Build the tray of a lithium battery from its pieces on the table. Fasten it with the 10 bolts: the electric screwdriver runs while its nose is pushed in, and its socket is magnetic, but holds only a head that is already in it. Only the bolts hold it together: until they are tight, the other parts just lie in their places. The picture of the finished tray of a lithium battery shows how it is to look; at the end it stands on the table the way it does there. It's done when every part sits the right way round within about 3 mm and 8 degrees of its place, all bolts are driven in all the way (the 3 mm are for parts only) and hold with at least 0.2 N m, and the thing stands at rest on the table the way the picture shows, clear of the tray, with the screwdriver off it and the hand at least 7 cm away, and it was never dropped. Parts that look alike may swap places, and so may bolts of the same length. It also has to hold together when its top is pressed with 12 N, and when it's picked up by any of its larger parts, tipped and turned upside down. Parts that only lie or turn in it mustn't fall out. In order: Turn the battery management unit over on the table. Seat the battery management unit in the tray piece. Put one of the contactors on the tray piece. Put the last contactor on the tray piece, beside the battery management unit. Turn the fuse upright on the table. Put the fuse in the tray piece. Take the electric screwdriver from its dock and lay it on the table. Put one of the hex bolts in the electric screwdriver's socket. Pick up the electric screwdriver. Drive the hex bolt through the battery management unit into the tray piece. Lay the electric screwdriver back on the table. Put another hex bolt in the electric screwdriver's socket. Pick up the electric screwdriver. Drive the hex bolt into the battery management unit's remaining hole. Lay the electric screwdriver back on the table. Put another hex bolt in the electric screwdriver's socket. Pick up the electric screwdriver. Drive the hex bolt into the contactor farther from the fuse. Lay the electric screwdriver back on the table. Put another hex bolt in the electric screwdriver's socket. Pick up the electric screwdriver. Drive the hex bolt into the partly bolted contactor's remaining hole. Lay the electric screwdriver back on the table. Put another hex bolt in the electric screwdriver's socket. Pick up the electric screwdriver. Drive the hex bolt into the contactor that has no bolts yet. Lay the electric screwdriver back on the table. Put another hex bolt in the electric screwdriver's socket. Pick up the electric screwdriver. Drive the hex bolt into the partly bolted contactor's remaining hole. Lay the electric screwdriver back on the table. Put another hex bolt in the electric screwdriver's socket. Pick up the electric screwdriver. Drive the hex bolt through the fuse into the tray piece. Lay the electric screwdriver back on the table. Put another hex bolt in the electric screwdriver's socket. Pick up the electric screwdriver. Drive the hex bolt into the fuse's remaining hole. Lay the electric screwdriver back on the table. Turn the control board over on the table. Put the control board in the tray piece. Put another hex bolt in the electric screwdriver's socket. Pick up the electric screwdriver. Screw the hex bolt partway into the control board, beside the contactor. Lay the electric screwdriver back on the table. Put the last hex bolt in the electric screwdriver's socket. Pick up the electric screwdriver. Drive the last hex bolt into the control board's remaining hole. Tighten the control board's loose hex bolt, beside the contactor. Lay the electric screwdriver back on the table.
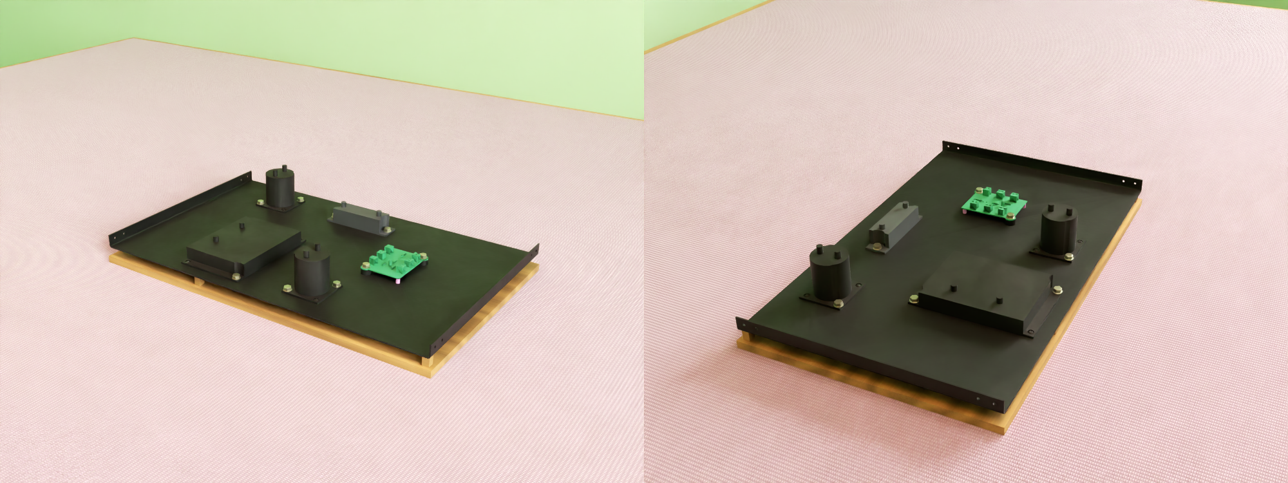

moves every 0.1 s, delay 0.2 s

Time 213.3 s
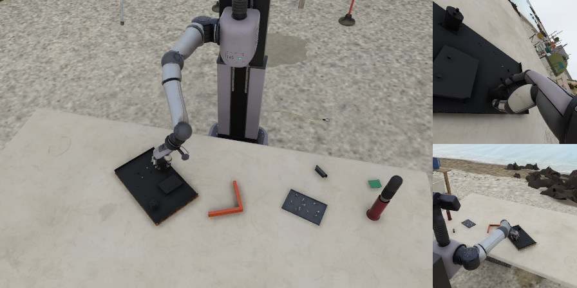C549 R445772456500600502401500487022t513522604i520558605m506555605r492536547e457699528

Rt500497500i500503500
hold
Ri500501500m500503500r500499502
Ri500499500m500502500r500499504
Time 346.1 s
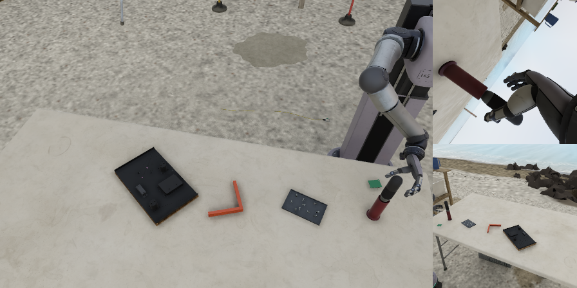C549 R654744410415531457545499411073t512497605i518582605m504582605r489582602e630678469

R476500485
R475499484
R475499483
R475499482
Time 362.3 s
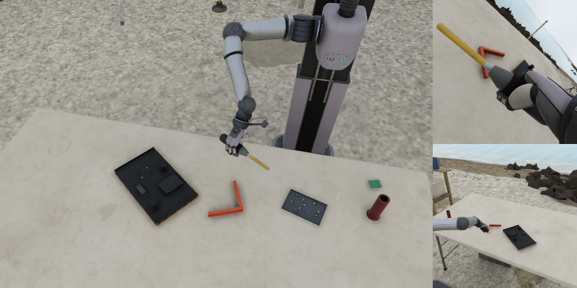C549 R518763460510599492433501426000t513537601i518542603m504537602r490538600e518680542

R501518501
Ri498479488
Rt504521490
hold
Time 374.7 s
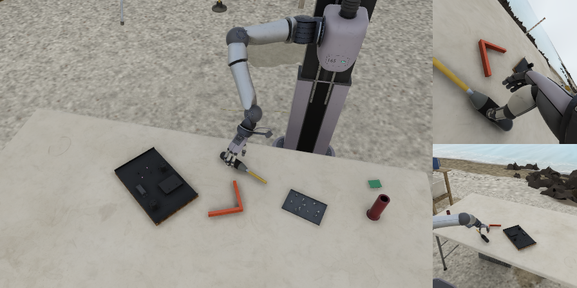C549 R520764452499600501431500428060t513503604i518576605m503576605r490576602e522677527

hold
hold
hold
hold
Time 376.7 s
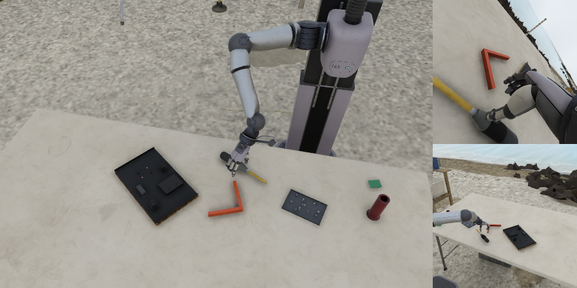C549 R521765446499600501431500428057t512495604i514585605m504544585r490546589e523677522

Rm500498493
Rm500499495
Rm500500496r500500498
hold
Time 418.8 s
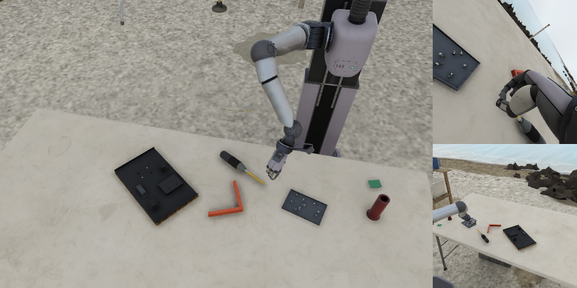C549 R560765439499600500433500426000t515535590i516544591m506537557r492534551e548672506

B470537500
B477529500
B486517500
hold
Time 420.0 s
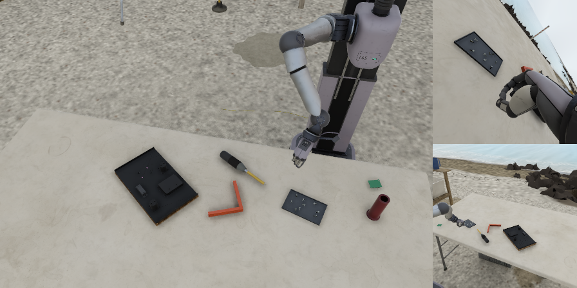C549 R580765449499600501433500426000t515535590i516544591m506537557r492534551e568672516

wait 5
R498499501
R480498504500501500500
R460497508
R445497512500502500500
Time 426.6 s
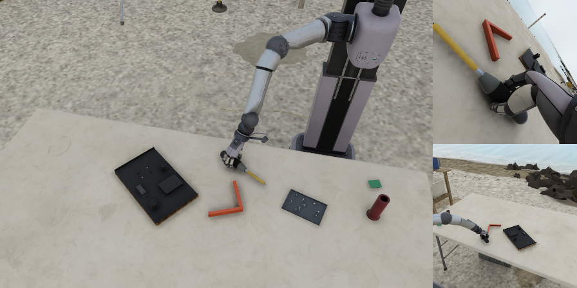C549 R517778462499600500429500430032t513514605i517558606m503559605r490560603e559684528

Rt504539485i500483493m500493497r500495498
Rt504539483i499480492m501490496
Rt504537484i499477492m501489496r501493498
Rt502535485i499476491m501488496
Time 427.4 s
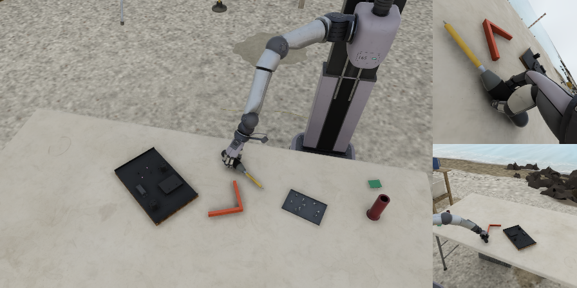C549 R517778462500600501429500430025t515520604i515558605m504557605r490557602e559684528

R501457499
R502451500501499501500
R503449501502497503500r501495499
R504452502506494506500t499535485
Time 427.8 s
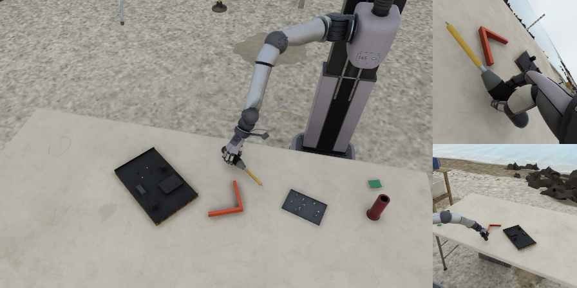C549 R517768462499600500429500430025t515520604i515558605m503557605r489557602e557677532

R504458501509490511500
R505467500513486516500
R507476498516481521500r501494498
R507482498518479525500
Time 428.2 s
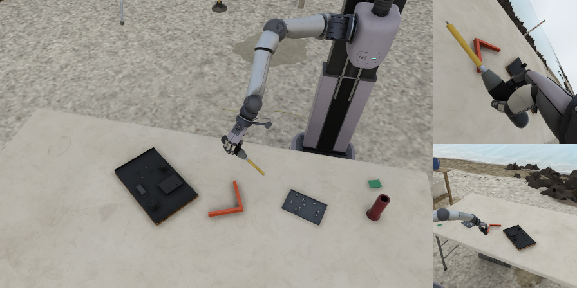C549 R517752462490599507435499424025t514520604i515558605m503557605r489557602e557668536

R507485500517477528500t499535485e508486490
R507487501515476530500r500495499
R507487501513476531500
R506488502511476532500
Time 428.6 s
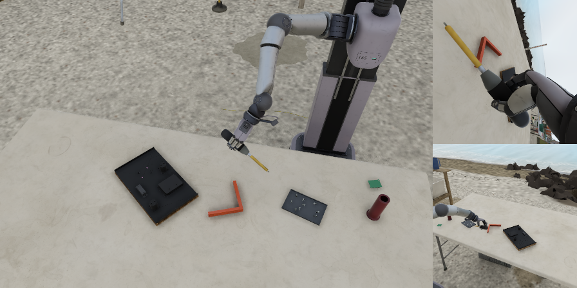C549 R518746462458588520457500410025t514520604i515558605m503557605r490557602e560663533

R506488501509476533500r501494498e500499502
R506489502506476533500t499535485
R505489501503476533500
R505489502501475534500r500495499
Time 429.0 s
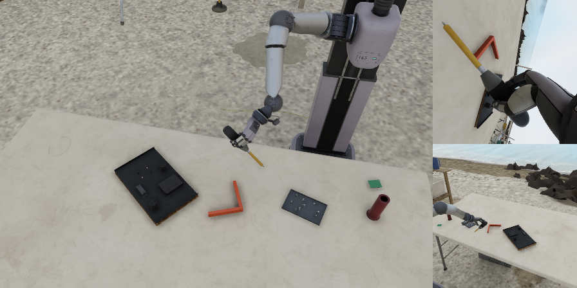C549 R518741462423563513484501401025t513520604i515558605m503557605r489557602e560662533

R504489502499475534500
R504491503497476533500
R503494503495477530500e493517504
R503499503495480525500r501494498
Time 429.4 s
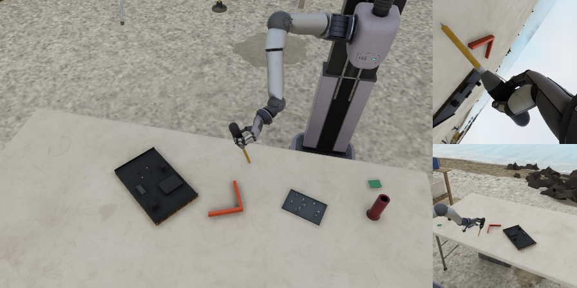C549 R518737461404527489512502401025t512520604i515558605m503557605r489558602e559664535

R502505503495484520500
R501507502496489513500
R501504501
R501500500499498503500r500495499
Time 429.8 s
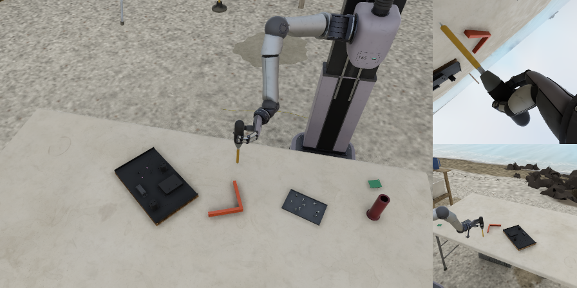C549 R519736462406498466534503406025t512520604i515557605m503557605r489558602e557671534

hold
Rt499534485
R501498501
hold
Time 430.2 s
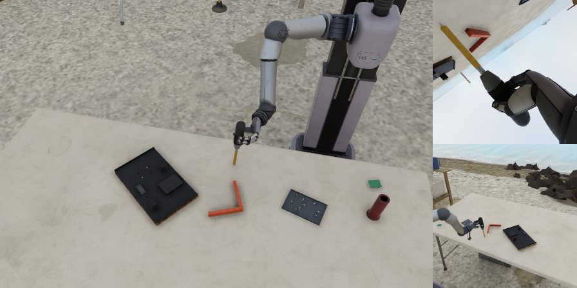C549 R519737461407493463537503407025t512520604i515557605m503557605r489558602e557672533

hold
hold
Rt501534485r501494498
hold
hold
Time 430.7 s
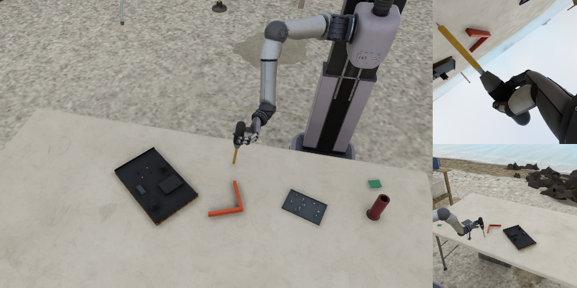C549 R519737462407493463537503407024t511520604i515557605m503557605r489558602e557672533

hold
Rr500495499
hold
hold
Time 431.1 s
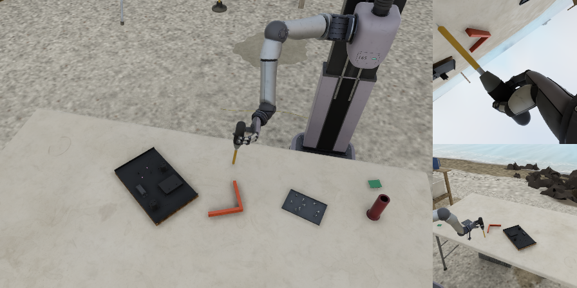C549 R519737462407493463537503407024t511520604i515557605m503557605r489558602e557672533

hold
Ri502476490
R500499500501500499500
R499500499501500498500i500478491
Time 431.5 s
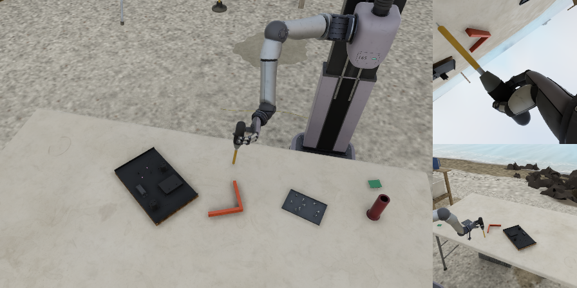C549 R519737462407493463536503407024t511520604i515557605m503557605r489558602e557672533

R498501498501500497500i496482493r500493498
R498502498501500497500t503535485i496483494
R499503499i499480492
R500504500501500499500
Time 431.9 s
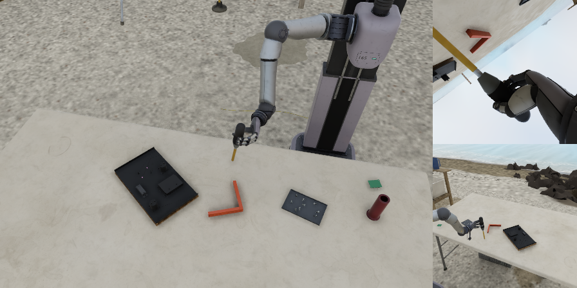C549 R518738461407496463537503407024t510520604i518556605m503557605r489559602e557672533

R501504500i498480492
R501504500t503535485i497481493
R501498501t504535485
hold
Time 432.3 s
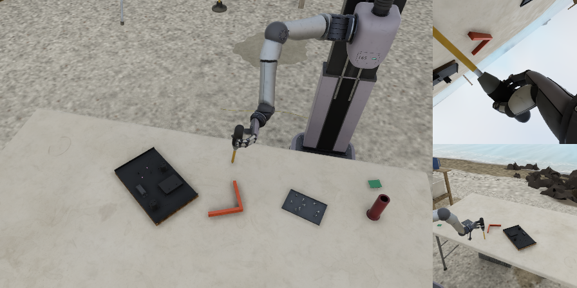C549 R518740461407497463537504407024t510520604i519556605m503557605r489559602e558673532

Rt505535485r501493498
hold
Rt505535485
hold
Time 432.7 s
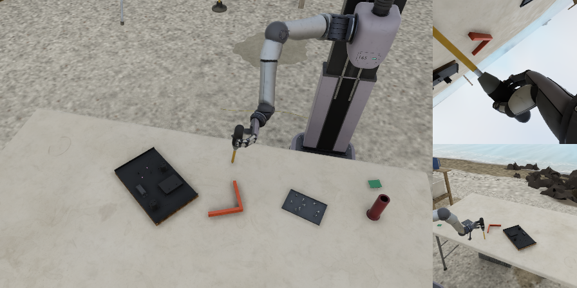C549 R517740461407498463537504407024t511520604i520556605m503557605r489559602e557672533

hold
Rt505535485i497480492
hold
hold
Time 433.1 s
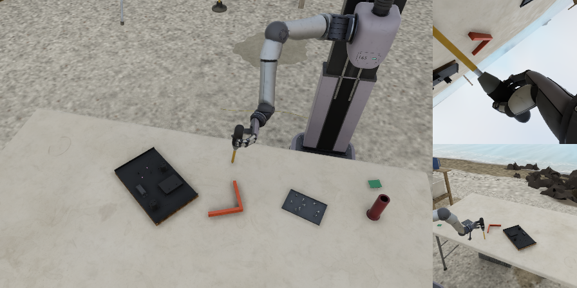C549 R518740461407498463537504407024t511520604i519556605m503557605r489559602e557672533

Rt506535485
Ri499479492r501494499
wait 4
R501495500r500493498
R502491500
R502490500t506535485
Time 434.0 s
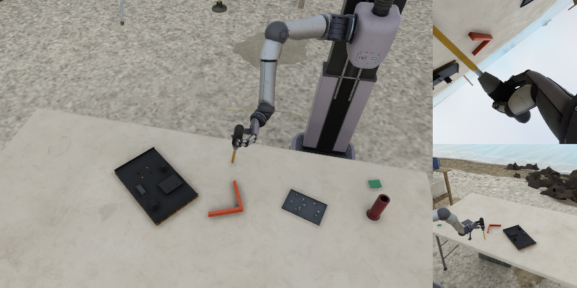C549 R517740461407498463537504407024t511520604i517556605m503557605r490559602e558672533

Rt502535485i500477491m500491497r500496499
R501496501
Rt499534485
hold
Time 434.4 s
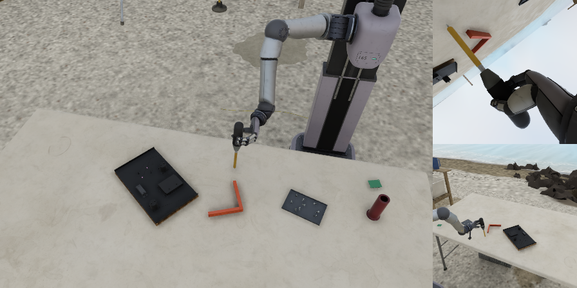C549 R518737461407498463537504407024t517521604i516557605m503556604r489555601e557670533

hold
Rt498534485
hold
Ri502476490
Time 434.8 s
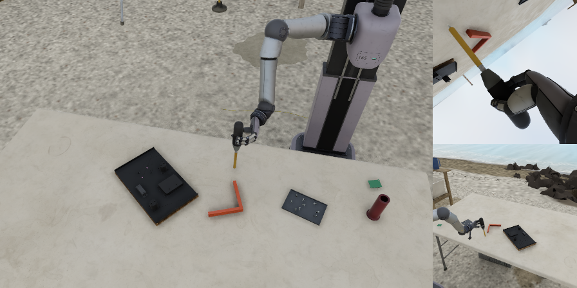C549 R518737461407498463537504407023t516521604i515557605m502556604r489555601e557670533

hold
Ri499477491
Ri491485494
hold
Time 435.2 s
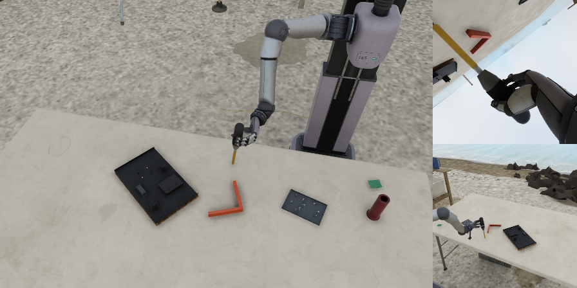C549 R518737461407498463537504407023t513520604i527553604m503556605r489559602e557671533

Rt507533486i492478492m501489496r501494498
Rt505525490i497474490r501494499
R502498496503501500500t505523490i499473489m501494498
R502498491507502501500t504524490i501471488r500499501
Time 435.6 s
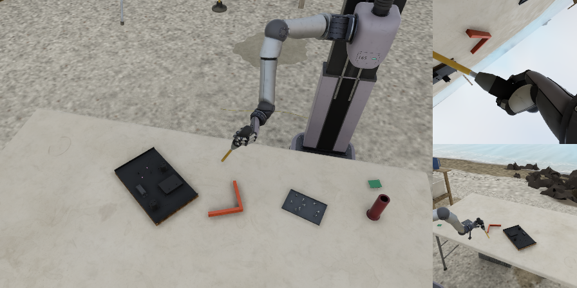C549 R518737461407498463537504407010t511530601i515556605m503550603r490553600e557671533

R503497486510503501500t504525488m500498500r500499500
R503497484510503501500i497475489r500498500
R503498488508502500500r500497499
Rt504526488m500499500
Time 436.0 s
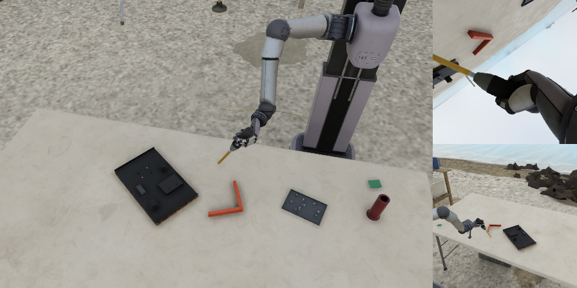C549 R518737457406500466534512407006t512530602i519552604m504545602r490551601e560668530

hold
hold
Rt505527487
hold
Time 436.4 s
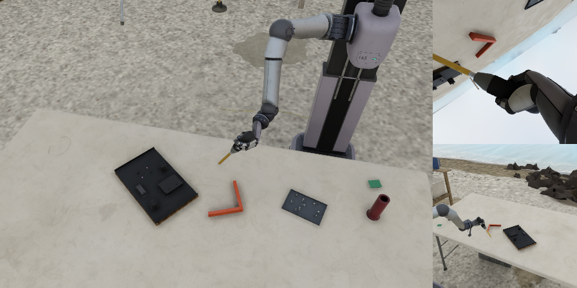C549 R518737455406502467533517407007t512530602i519553604m503545602r490549600e561667528

hold
Ri497474488m500500501
R501500501
R502502501r500498500
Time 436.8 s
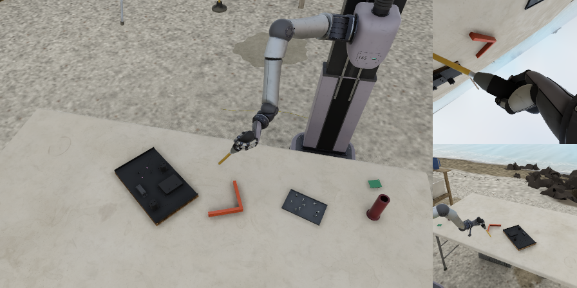C549 R518737455406502467533517407007t512530602i519553604m503545602r490549600e561667528

R502503500m500499499
R502503500t505526488m500497498
R501503501r500498499
R501503501r500498499
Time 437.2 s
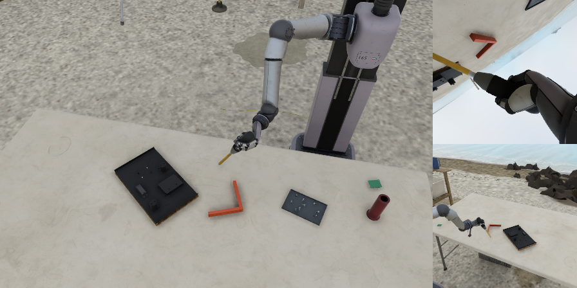C549 R518739455406502467533517407007t512530602i519553604m503545603r490549600e561668527

hold
hold
Ri497474488
hold
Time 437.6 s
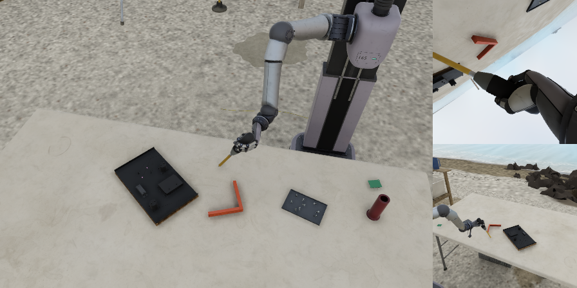C549 R518740455406502467533517407006t513530602i519553604m503544602r490547599e561669527

hold
hold
hold
hold
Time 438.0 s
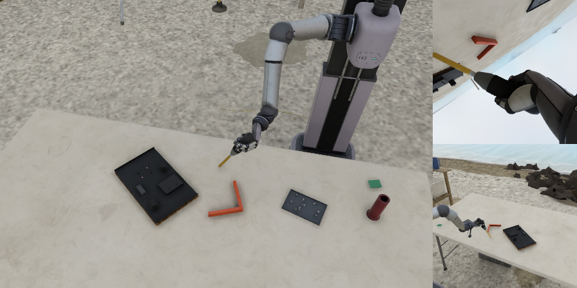C549 R518740455406502467533517407006t513530602i518553604m503544602r490547599e561669527

hold
hold
Rr500499500
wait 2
Rr500498500
hold
Rr500498499
hold
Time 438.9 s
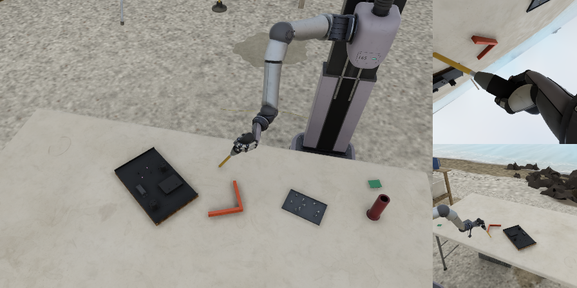C549 R518740455406502467533517407006t513530602i518553604m503544602r490546600e561669527

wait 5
Rt504526489m501498499
hold
hold
hold
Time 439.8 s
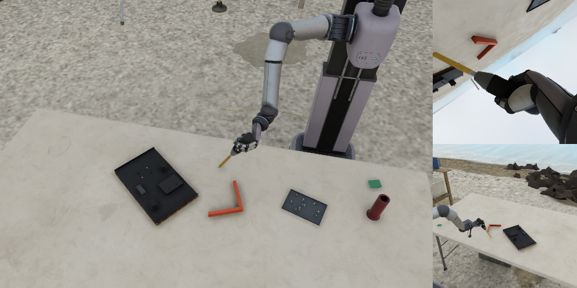C549 R518740455406502467533517407006t514529603i518553604m504544602r490545599e561669527

Rt503526488
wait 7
Rt503525489
hold
hold
hold
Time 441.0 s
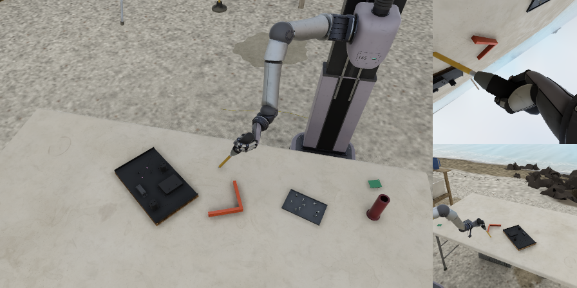C549 R518740455406502467533517407006t514530603i518553604m504544602r490545599e561669527

R501494501
R501491501
R501490501
hold
Ri498473487
Rm500498498
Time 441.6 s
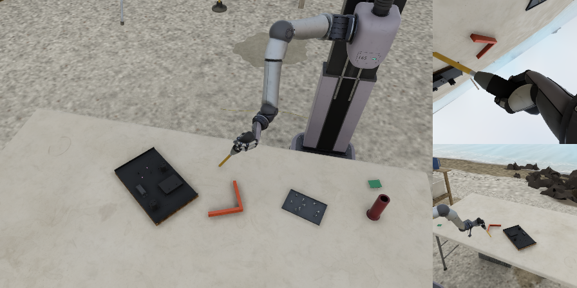C549 R518738455406502467533517407006t514530603i518553604m504544602r490545599e561668528

hold
hold
Rm500498499
hold
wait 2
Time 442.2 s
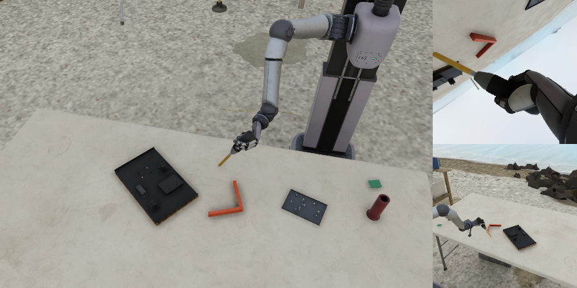C549 R518738455406502467533517407006t514530603i518553604m504544601r490545599e561668528

Rt502525489
hold
hold
Rt503525489
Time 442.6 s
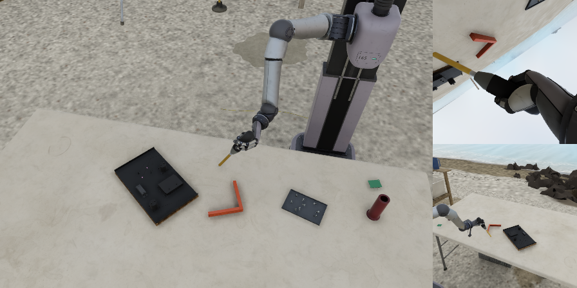C549 R518738455406502467533517407006t513530603i518552604m504544601r490545599e561668528

Rr500499499
hold
hold
hold
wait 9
